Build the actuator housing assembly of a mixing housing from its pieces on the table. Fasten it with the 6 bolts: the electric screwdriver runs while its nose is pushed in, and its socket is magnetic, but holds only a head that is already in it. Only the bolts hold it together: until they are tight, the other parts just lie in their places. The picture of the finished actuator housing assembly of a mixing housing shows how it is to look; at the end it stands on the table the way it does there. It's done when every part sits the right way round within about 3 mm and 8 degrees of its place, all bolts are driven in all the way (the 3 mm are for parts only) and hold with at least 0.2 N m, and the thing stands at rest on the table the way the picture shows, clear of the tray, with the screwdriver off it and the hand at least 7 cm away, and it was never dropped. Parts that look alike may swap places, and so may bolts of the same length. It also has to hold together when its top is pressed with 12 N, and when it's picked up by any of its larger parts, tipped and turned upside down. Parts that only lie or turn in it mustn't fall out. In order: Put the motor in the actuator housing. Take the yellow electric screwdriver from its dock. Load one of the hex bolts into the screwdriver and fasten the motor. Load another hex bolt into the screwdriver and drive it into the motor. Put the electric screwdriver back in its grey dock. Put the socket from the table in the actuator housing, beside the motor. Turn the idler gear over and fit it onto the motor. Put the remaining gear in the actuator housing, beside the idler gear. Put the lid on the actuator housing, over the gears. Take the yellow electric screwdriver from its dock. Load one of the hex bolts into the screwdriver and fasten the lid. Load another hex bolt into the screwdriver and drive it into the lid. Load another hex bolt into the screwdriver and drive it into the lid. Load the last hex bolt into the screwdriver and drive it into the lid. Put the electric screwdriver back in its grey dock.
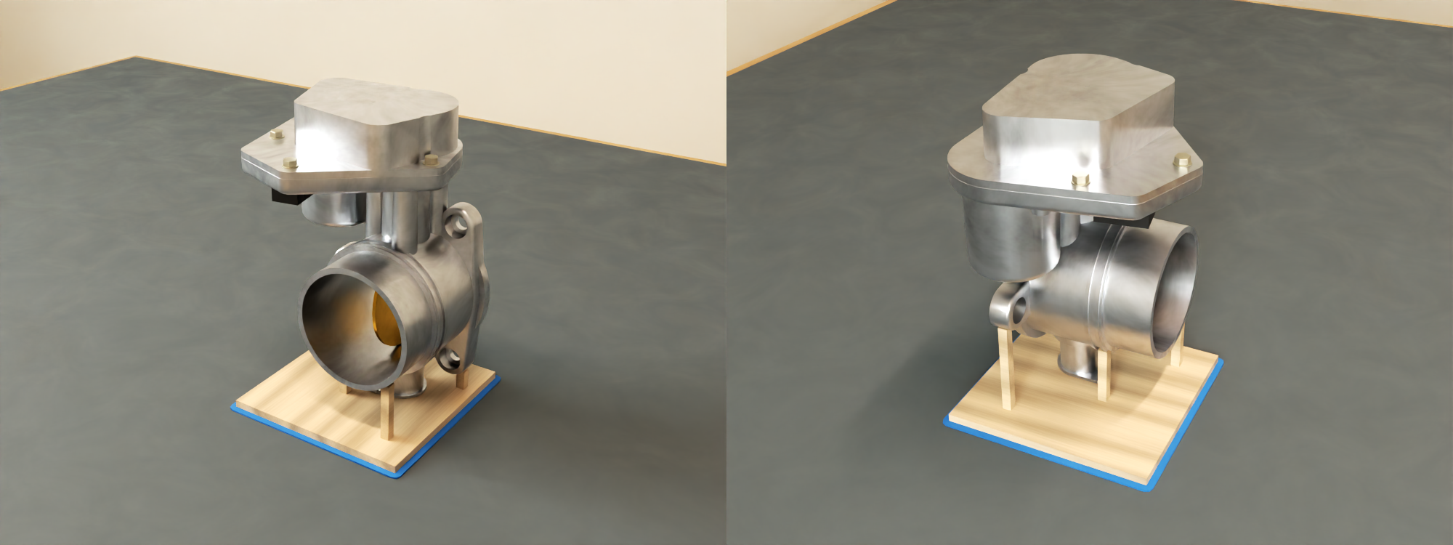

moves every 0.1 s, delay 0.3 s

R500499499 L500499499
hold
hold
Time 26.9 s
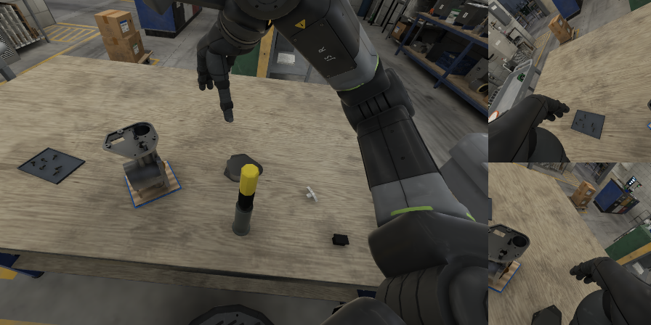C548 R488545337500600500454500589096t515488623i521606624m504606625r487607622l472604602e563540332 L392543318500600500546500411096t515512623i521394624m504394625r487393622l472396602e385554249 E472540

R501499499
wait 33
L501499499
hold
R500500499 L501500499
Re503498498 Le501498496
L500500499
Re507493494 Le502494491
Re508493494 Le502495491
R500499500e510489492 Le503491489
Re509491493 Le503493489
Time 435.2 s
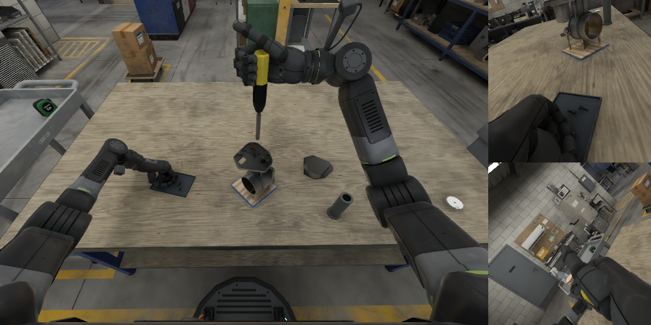C551 R494539344418502443443502582000t566595580i522547575m505545576r488545576l471548575e579589301 L425658353522592469410506456000t518460604i519445606m507456566r490460559l479460553e401595288 E500550

Lt500496499i500503498m500499499r500499499
L501500498
Lr499499499
hold
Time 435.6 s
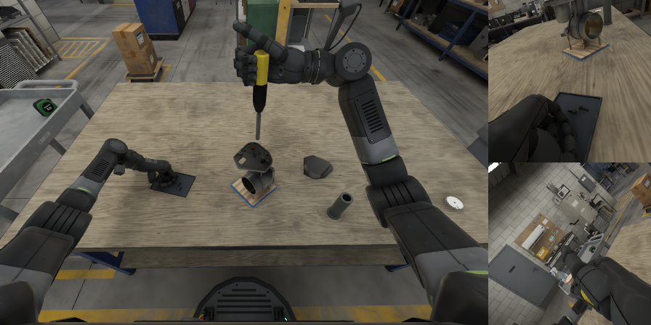C551 R494539344418502443443502582000t566595580i522547575m505545576r488545576l471548575e579589301 L425658354522593469410506456000t519460605i520446607m507455563r490458557l478458551e401595288 E500550

hold
L501501499
hold
hold
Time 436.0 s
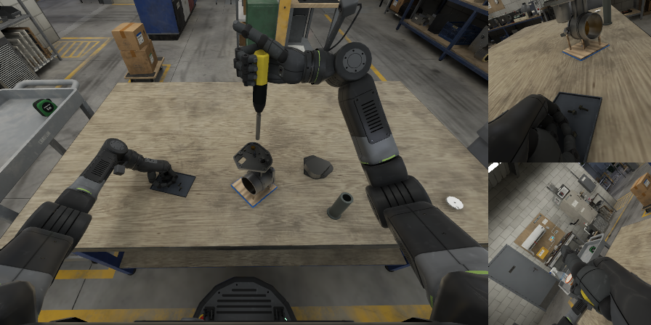C551 R494539344418502443443502582000t566595580i522547575m505545576r488545576l471548575e579589301 L425658353522593469410506456000t519460605i519446607m507455563r490457556l478458551e401595287 E500550

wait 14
L501497498
L501493498
L500488498
L500483499
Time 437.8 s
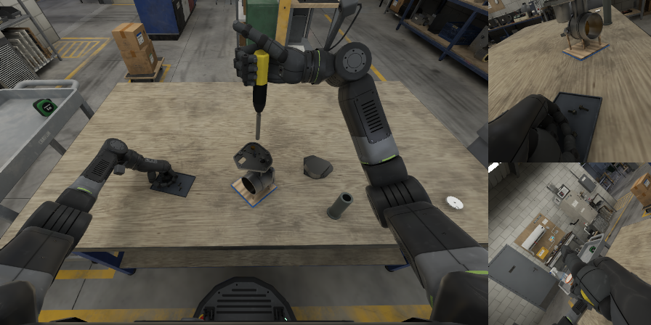C551 R494539344418502443443502582000t566595580i522547575m505545576r488545576l471548575e579589301 L425658354522592469410506456000t519460605i519446607m507455563r489457556l478458551e401595288 E500550

L502476498499499499500
L504468498499499498500
L510466498495495493500
L516469499490491487500
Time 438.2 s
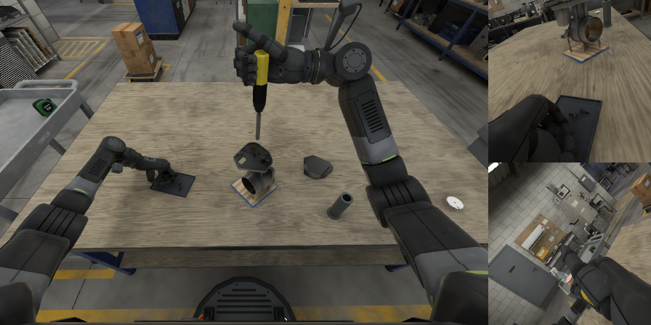C551 R494539344418502443443502582000t566595580i522547575m505545576r488545576l471548575e579589301 L425654353522593469410506456000t519460605i519446607m507455563r489457556l478458551e399595286 E500550

L522476499485488481500
L524481499484486478500
L526484497484486477500
L525484496484485478500
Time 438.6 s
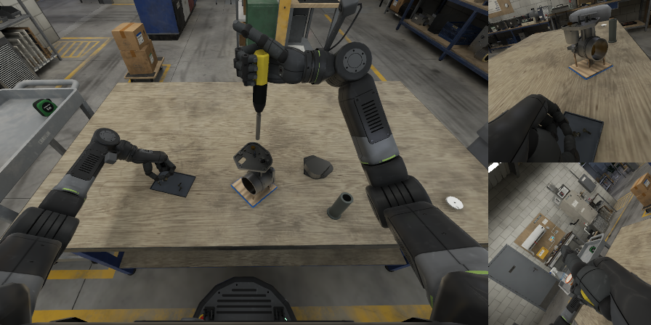C551 R494539344418502443443502582000t566595580i522547575m505545576r488545576l471548575e579589301 L428643353531588465414511450000t518460605i519446607m507455563r489457556l478458551e397594284 E500550

L526483496484485478500
R500498498 L527484496483485478500
R494498497 L528485495483485477500i501504499
R485497497 L528485495484486477500e509523475
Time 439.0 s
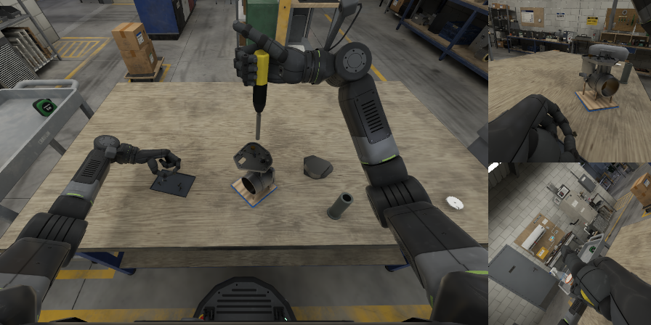C551 R494539344418502443443502582000t566595580i522547575m505545576r488545576l471548575e579589301 L440634352565563457432522430000t518460605i519446607m507455563r489457556l478458551e401600281 E500550

R471496495 L527485494484486478500t500496498
R458495495 L528485493484486478500t500495497
R449495494501501500500 L528485493484485478500i500504498
R446495494e476488512 L528485494484485478500
